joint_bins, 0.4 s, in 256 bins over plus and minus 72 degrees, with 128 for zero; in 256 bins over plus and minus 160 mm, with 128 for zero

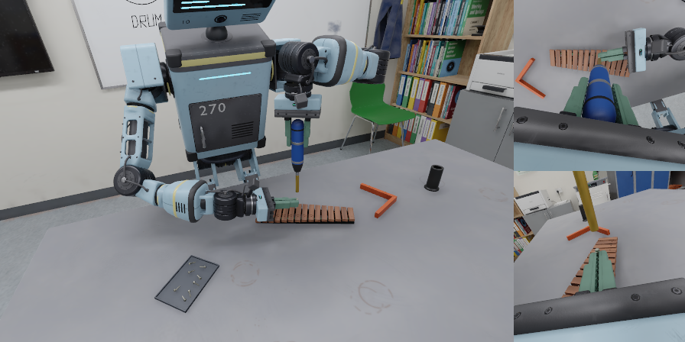R joints 53 21 -65 89 -63 23 -82, 444 105 89, 17 98 -13, 98 -18 -1, 2. L joints 112 31 -78 106 94 -101 42, 451 112 293, 0 0 -100, -57 -82 0, 34. Torso joints 450. Base. Camera 1058 -186 585, -84 25 -49, 32 95 -7

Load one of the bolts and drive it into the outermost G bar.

128 128 128 128 128 128 128 1 124 129 126 131 124 131 129 46 128 128 128 128
